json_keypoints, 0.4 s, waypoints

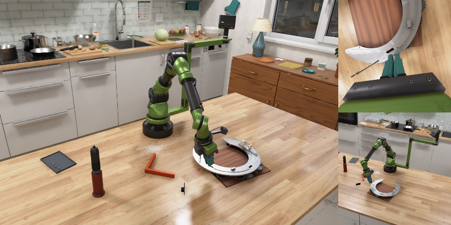R 449 -55 76, 0 34 -94, 99 -14 -5, 6. Camera 1101 -796 747, -71 56 -42, 61 79 3
{"arm": {"points": [449.2, -96.0, 189.1, 436.4, -52.9, 77.1, 462.1, -56.7, 75.7]}}

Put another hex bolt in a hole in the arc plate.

{"arm": {"points": [463.2, -83.9, 171.9, 452.2, -38.4, 61.0, 472.1, -40.4, 60.0]}}
